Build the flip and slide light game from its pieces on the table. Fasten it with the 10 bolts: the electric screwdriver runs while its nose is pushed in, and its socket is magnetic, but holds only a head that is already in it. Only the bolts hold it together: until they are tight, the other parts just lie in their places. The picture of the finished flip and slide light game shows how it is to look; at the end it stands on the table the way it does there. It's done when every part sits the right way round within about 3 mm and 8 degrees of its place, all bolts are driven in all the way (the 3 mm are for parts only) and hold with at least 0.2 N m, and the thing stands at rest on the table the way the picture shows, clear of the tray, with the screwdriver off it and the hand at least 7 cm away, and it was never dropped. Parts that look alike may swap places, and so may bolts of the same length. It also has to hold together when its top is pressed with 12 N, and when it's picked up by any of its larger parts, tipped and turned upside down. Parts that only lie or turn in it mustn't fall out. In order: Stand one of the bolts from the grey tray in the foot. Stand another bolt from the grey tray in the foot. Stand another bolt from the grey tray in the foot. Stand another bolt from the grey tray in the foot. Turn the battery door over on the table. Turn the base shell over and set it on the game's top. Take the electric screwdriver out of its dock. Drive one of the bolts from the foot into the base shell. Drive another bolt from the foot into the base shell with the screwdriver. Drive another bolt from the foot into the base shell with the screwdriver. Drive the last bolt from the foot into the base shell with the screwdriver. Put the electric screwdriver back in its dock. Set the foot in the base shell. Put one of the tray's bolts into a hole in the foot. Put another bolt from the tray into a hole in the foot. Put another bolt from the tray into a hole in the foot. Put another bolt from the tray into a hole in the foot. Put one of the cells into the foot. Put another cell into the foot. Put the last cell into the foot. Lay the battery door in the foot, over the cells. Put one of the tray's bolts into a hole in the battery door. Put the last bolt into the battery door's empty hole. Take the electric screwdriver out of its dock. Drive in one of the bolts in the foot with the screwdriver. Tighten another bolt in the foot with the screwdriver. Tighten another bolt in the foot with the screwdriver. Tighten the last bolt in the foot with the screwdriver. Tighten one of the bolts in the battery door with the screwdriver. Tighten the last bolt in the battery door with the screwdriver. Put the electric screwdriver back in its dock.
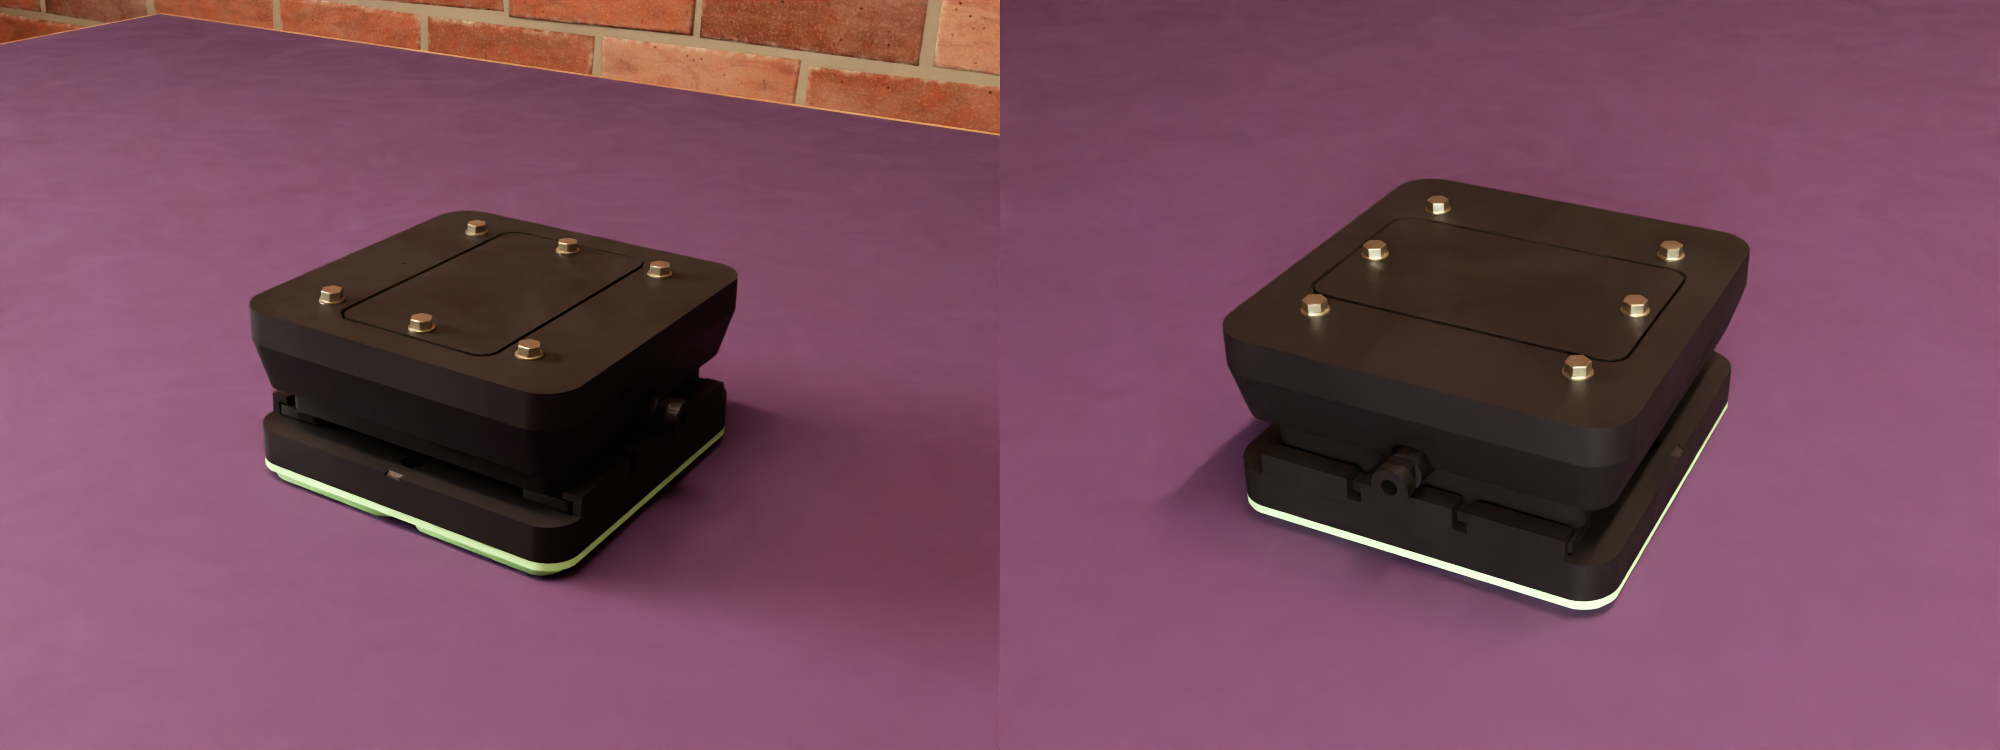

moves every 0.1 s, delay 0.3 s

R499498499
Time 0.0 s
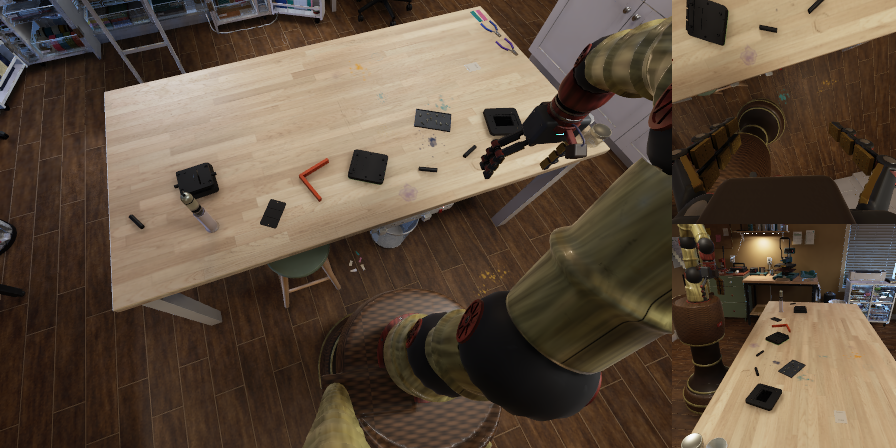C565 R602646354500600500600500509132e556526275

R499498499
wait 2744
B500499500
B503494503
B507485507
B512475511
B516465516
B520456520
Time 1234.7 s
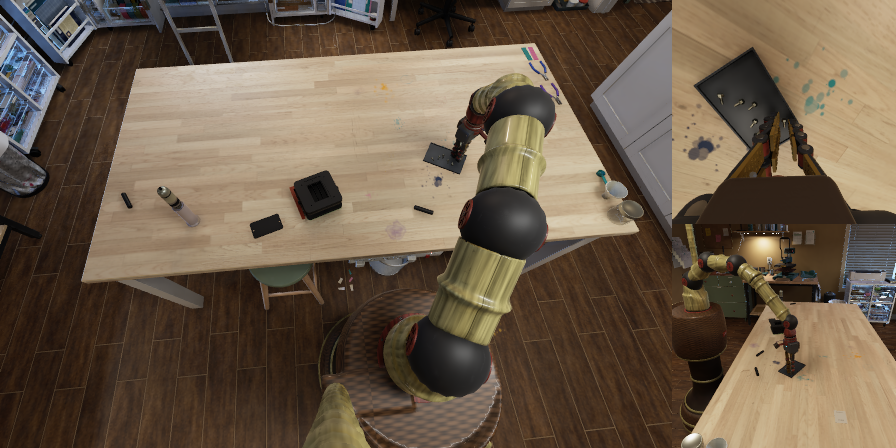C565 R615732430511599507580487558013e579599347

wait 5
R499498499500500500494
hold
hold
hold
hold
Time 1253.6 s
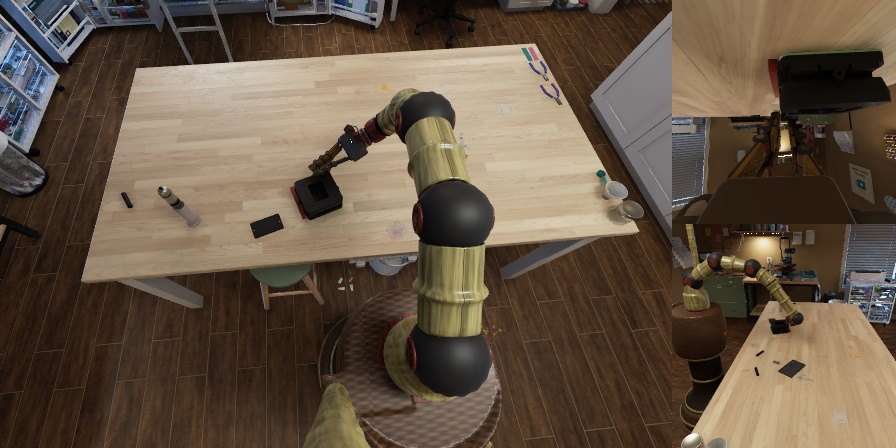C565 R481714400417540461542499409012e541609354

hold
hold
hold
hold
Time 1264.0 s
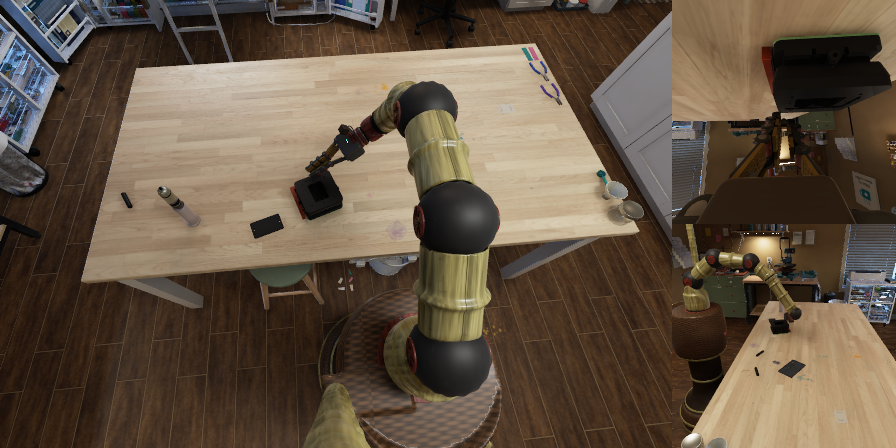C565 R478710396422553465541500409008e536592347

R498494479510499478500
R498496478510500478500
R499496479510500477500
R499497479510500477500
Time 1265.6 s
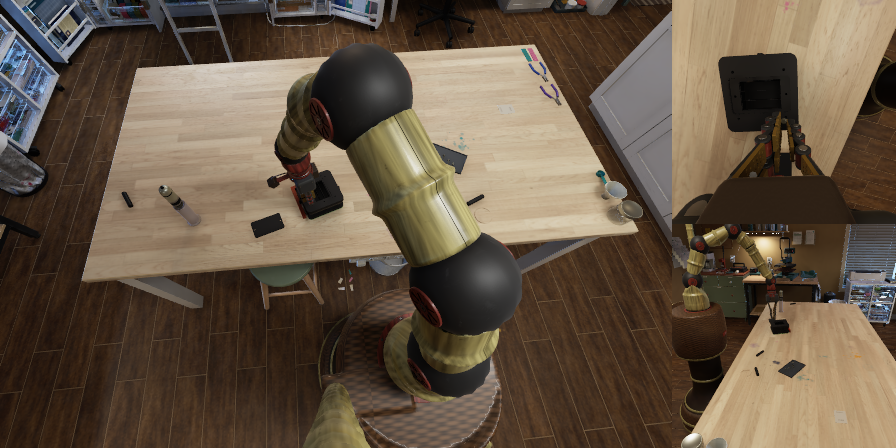C565 R476710370508600505541502409008e506557313

hold
hold
hold
hold
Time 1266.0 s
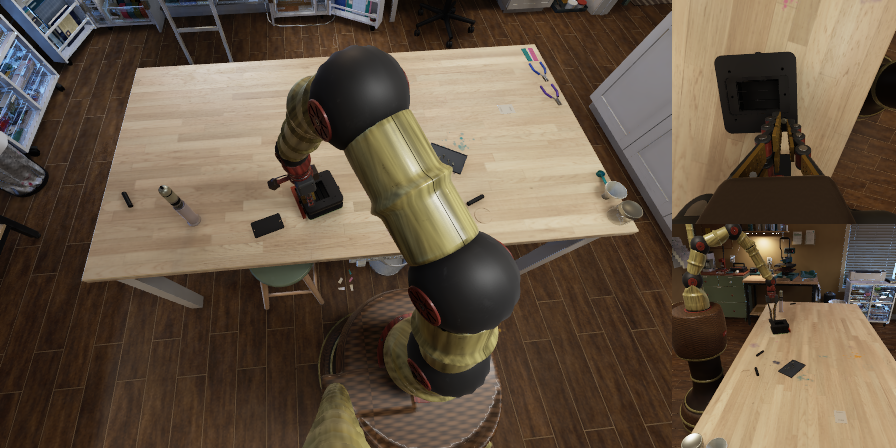C565 R476712370508600505541501409008e505557313

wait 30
R501500499
R501502499
R501503499
R501502499
R502502499
R503502500
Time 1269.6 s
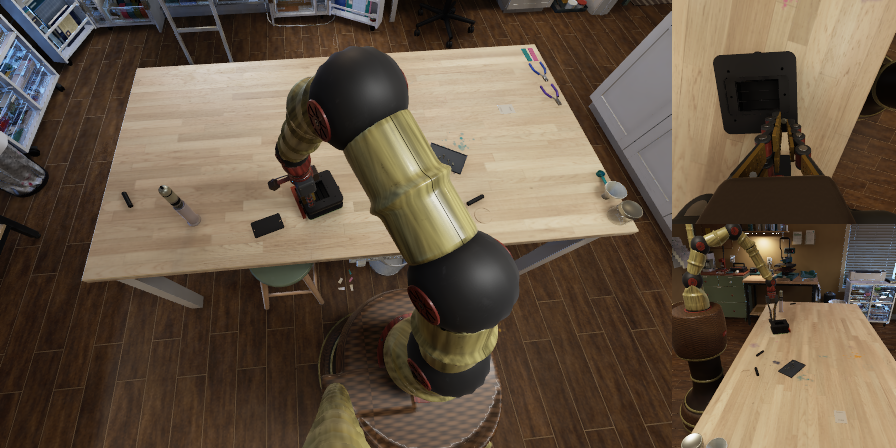C565 R476713370508600505540501409008e505558314

R502501500
R501498499
R501498499
hold
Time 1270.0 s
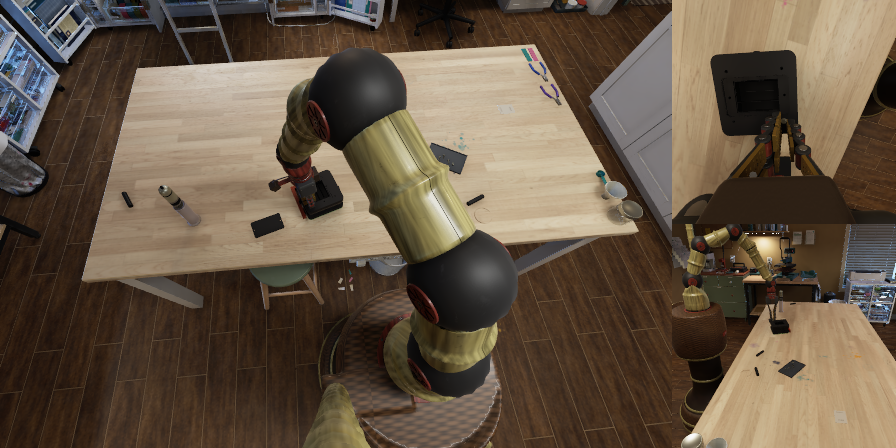C565 R476714370508600505540501409008e504559315

hold
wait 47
R501499499501500499500
R501500499502500499500
R501501499502500499500
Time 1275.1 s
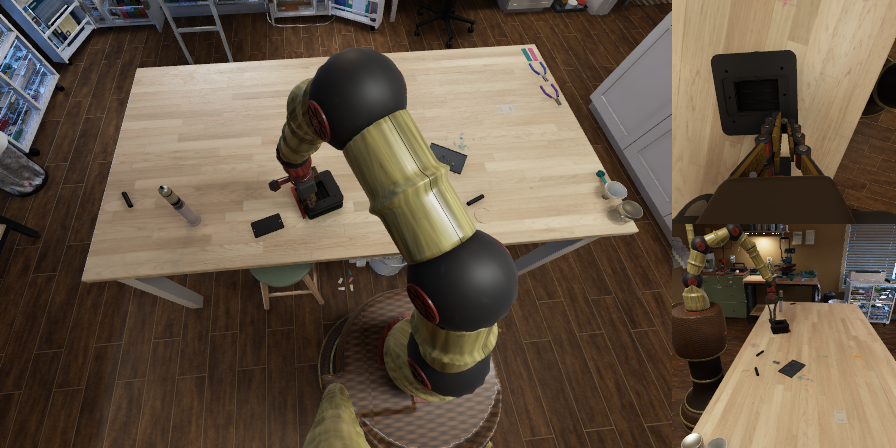C565 R476714370508600505541501409008e505559314

R501501499502500499500
R501500499502500499500
R501500499502500499500
R501499499502500499500
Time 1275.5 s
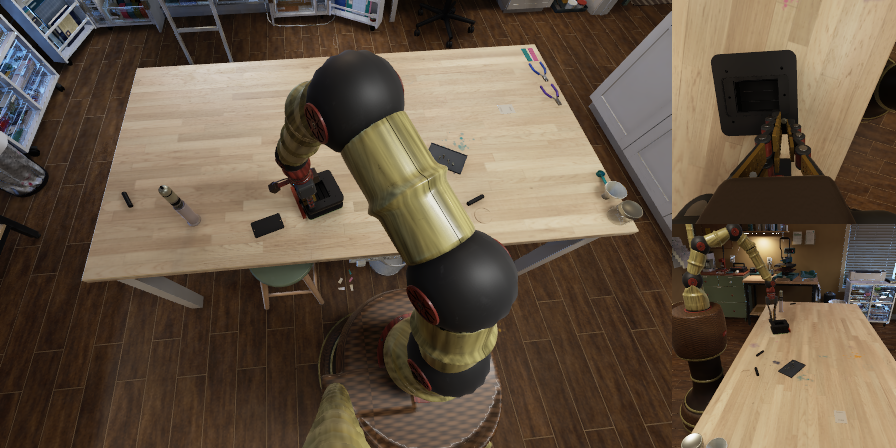C565 R476715370509599507541503409008e504559314

hold
hold
R501498499500500500505
hold
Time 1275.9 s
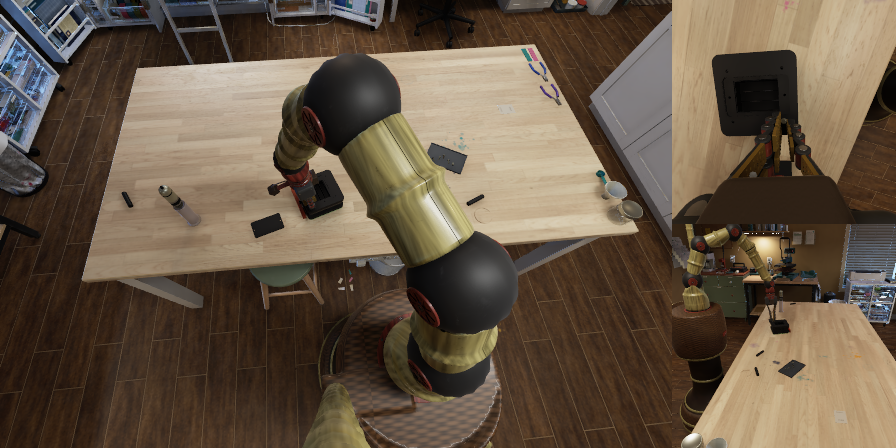C565 R476715370511599510541504409008e503560313

hold
hold
R501499499
hold
hold
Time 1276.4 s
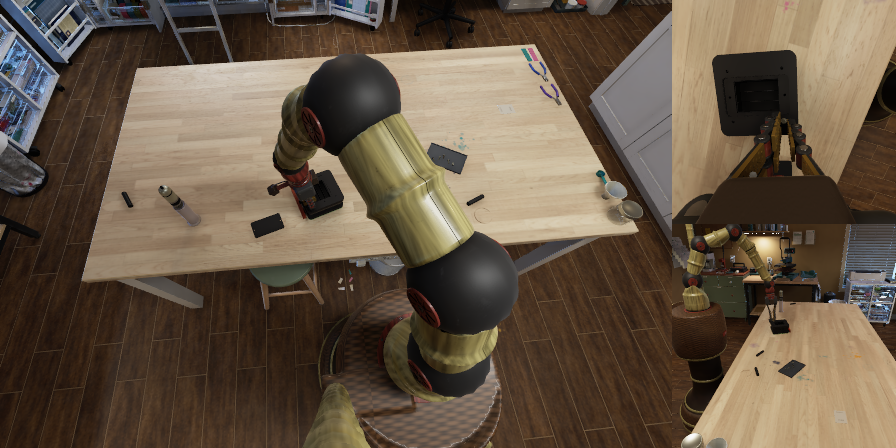C565 R476715370511599510541504409013e503559313

hold
hold
hold
hold
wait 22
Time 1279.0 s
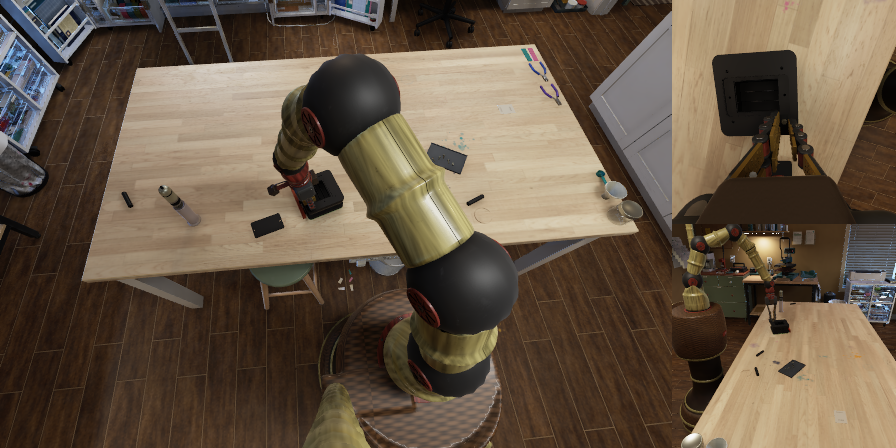C565 R476715370511599510541504409013e503560313

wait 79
R501495499
R501490499
R509486503500503501500
R522486508499509501500
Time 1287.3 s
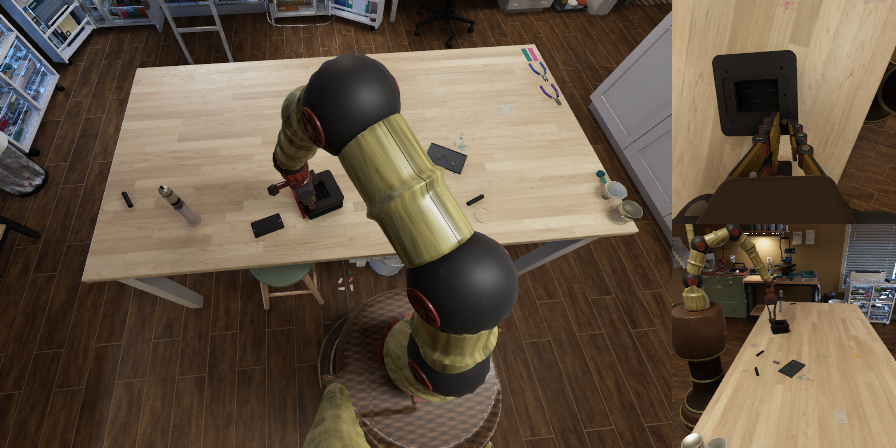C565 R476715369511599509541504409013e503559313

R537489513499515501500
R547492517499520501500
R552495518499522501500
R552496519500523501500
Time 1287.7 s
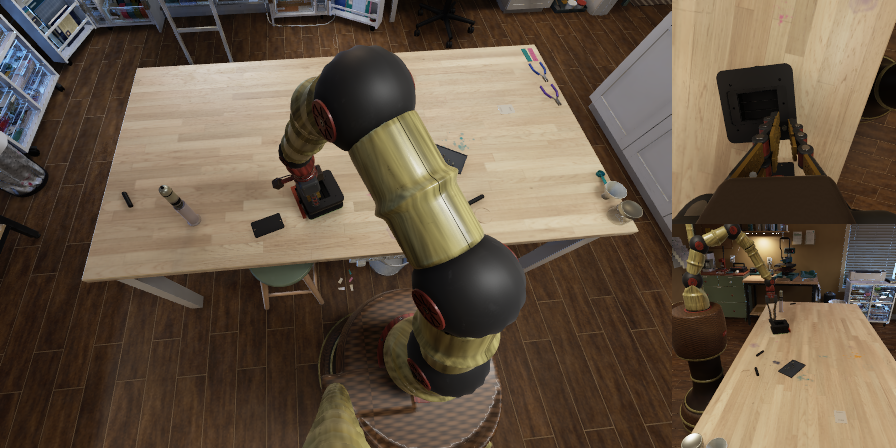C565 R482711372511599508533504406013e506557313

R551497519500523501500
R552497518500522501500
R553497518500522500500
R552498518500523500500
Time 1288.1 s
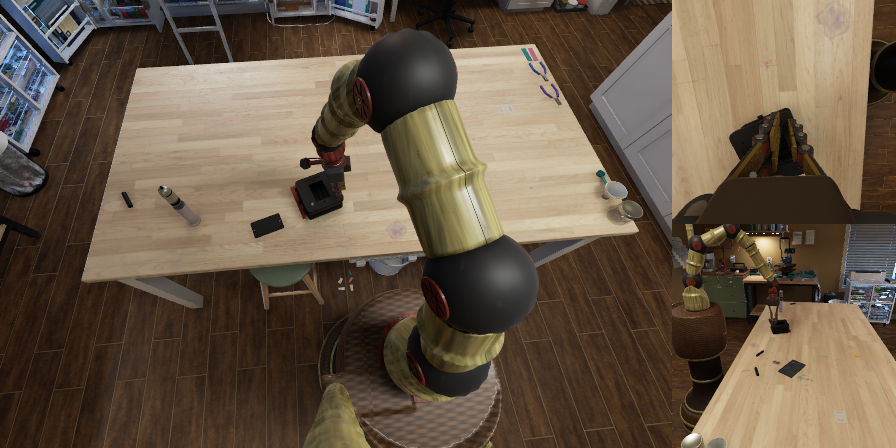C565 R504709380510599503498503400013e520556318

R551498519500523501500
R552499519500522501500
R553500519500522501500
R553499519501523500500
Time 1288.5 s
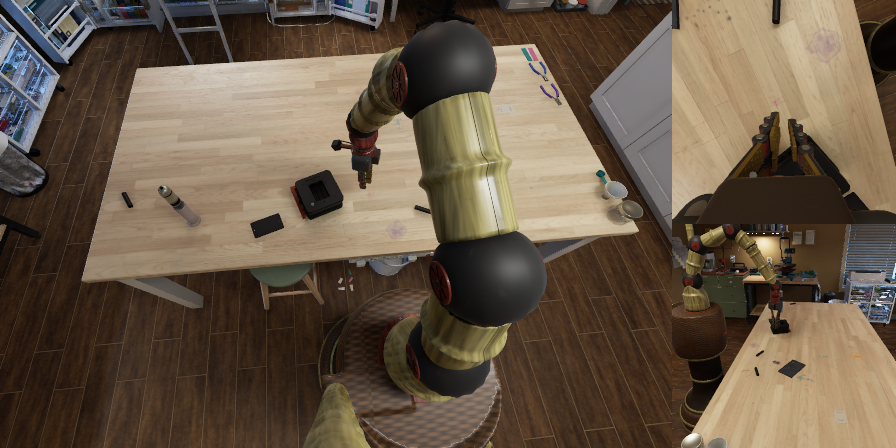C565 R525709388508600499466502406013e531557323

R553498520501522500500
R552498519501522501500
R551499518501522501500
R551499518501523500500
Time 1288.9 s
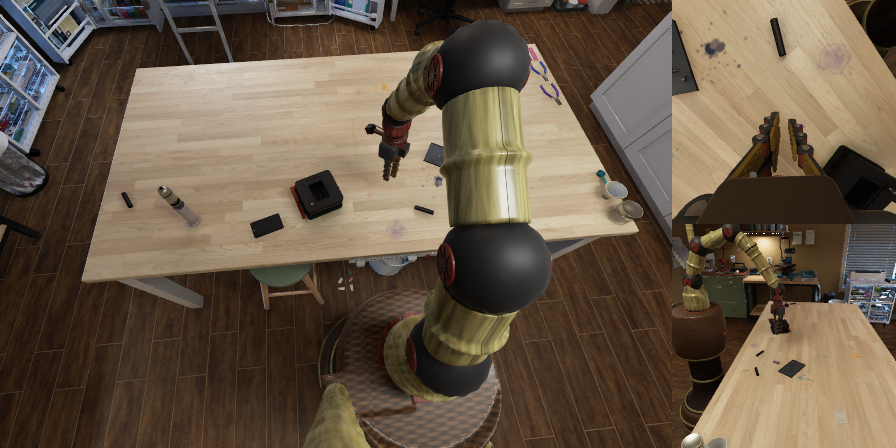C565 R547709396506600497439501421013e543561328

R550499519501523500500
R549499520501522501500
R549500520502522501500
R549501521502522500500
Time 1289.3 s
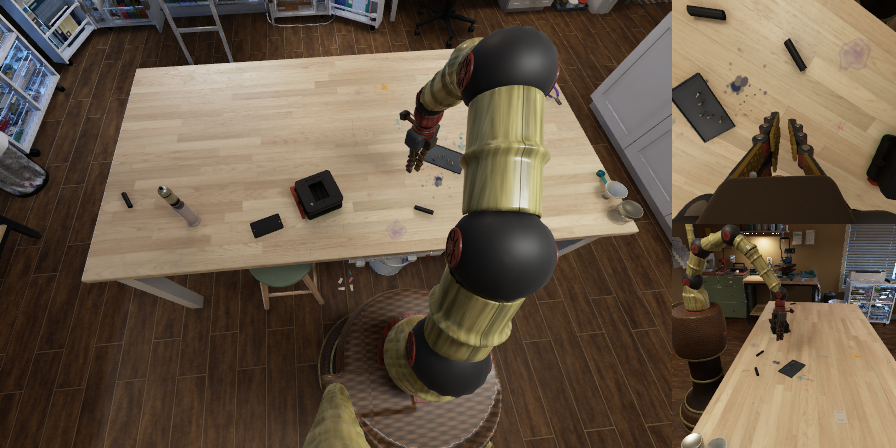C565 R565710403504600496419500442013e552564331

R548504520502522500500
R548507519501522500500
R546512517502521500500
R544518516502520499500
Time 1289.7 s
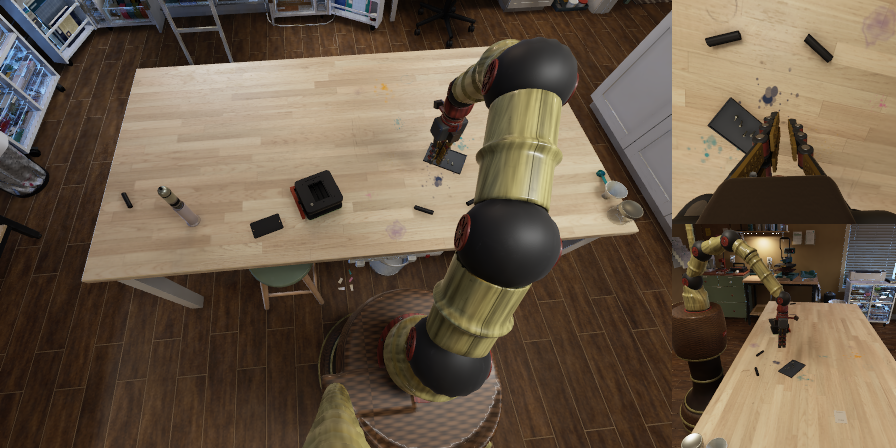C565 R588711413500600497403499474013e566573337

R535527513502517499500
R524533509501512499500
R512529504501506499500
R504515501
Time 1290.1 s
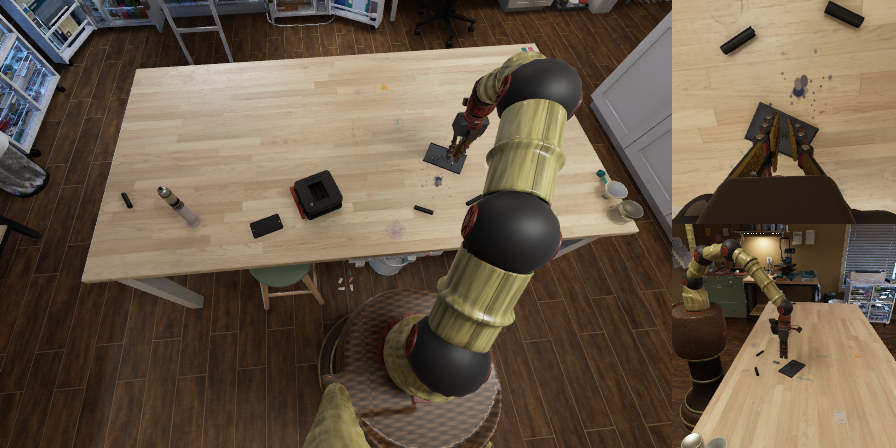C565 R604717419499600498400499499013e574581340

R499504499
R498501498
R498502498501500500500
R499501499
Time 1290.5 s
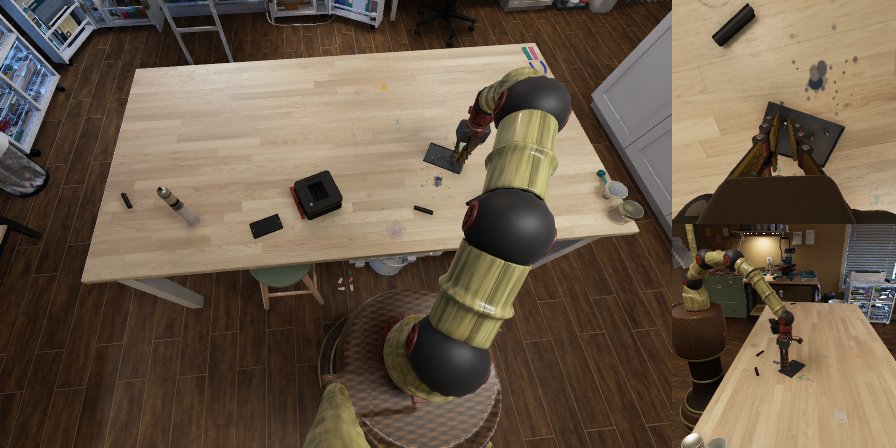C565 R609727420499600498400499508013e579592343

R500500499
hold
R499498499
hold
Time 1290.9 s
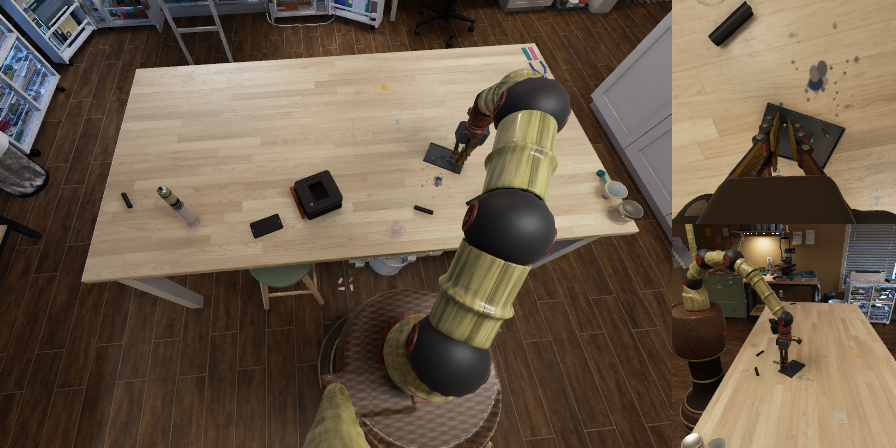C565 R609729420499600499400499508013e579592344

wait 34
R499499499
R499500500
R498501500500499500500
R498501499
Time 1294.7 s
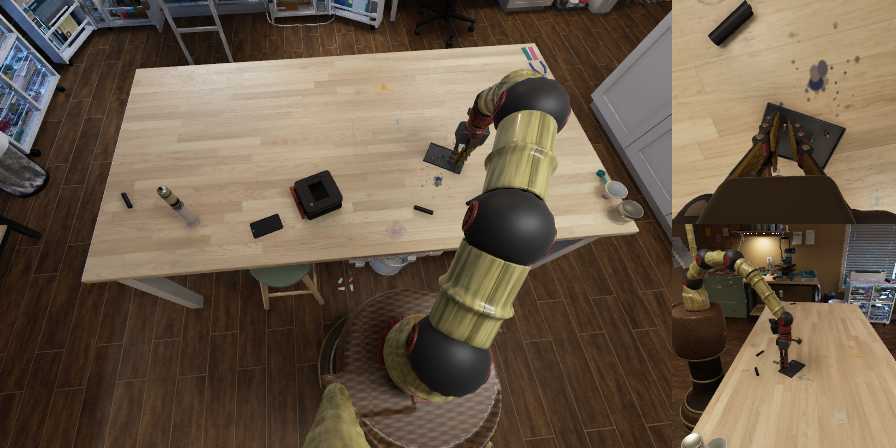C565 R609729420499600499400499507013e579592344

R499502498
R500503498
R499503498
R499503499
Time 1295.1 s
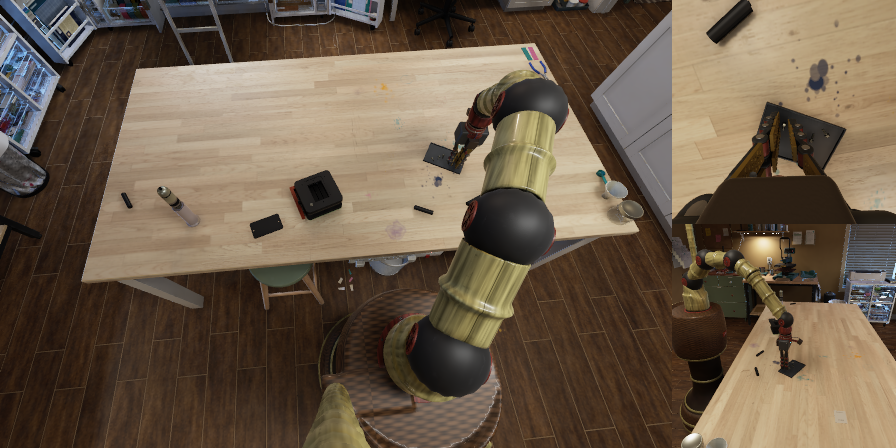C565 R609730421499600499400499507013e579593344

R499502499
R499501498
hold
R499499498
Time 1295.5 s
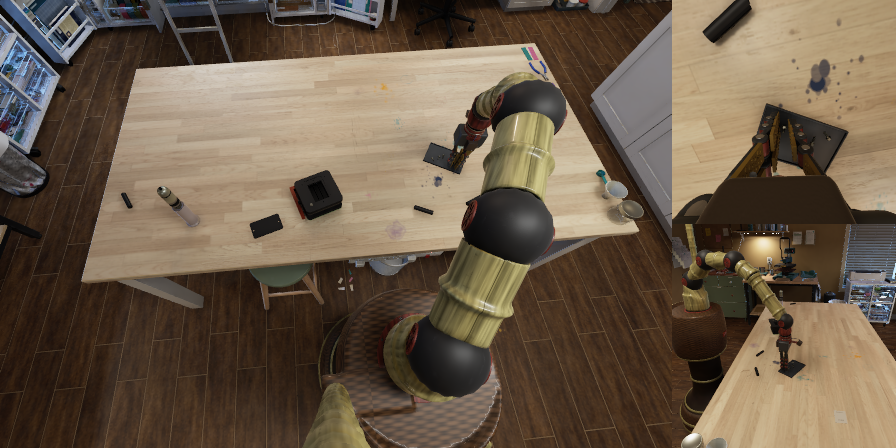C565 R609732421499600499400499507013e579595345

R499500498
hold
R499498499
hold
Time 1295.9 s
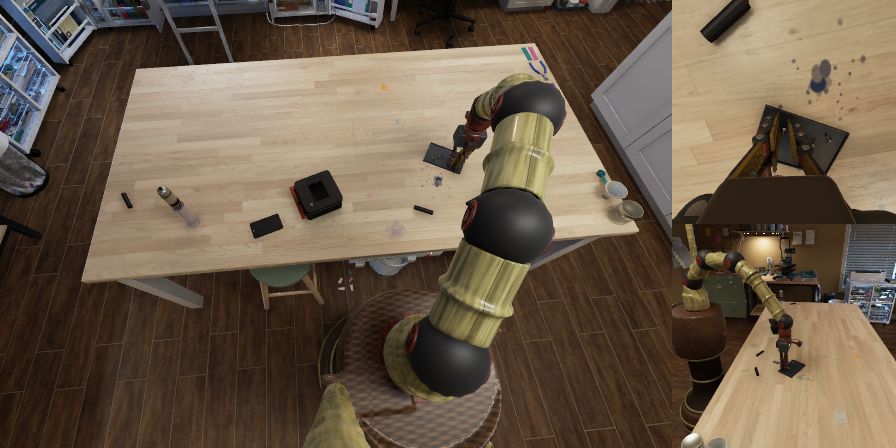C565 R609732420499600499400499507013e579595345

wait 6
R499498499500500500494
hold
hold
hold
hold
hold
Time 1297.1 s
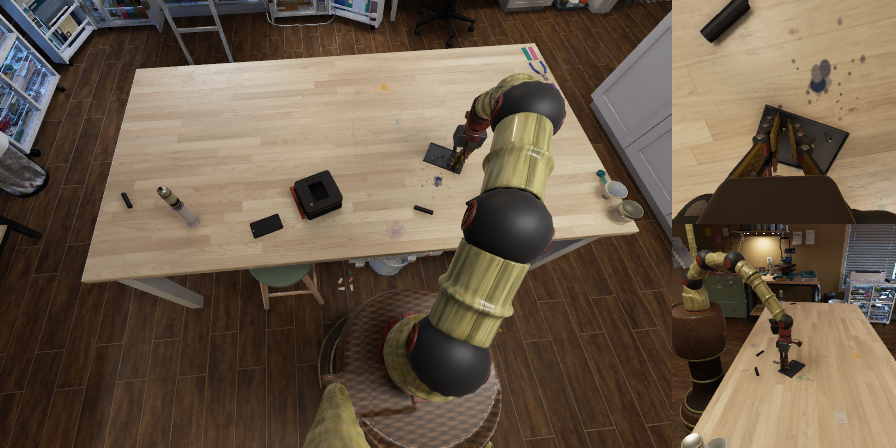C565 R608732420499600499400499507009e579595345

R500498499500500500497
hold
hold
hold
